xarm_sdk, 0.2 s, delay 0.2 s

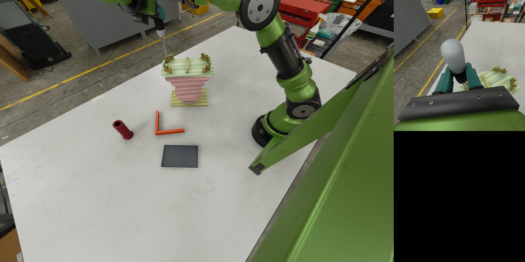R 528 145 1114, 43 -75 -50, -87 -50 0, 32. Camera 28 452 1291, 36 -36 -86, -71 -71 0
arm.set_servo_cartesian([528.4, 145.3, 1114.3, 179.7, -59.7, -59.9])
arm.set_gripper_position(289)

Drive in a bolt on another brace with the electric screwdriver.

arm.set_servo_cartesian([527.1, 146.4, 1105.0, 179.6, -59.7, -59.8])
arm.set_gripper_position(203)
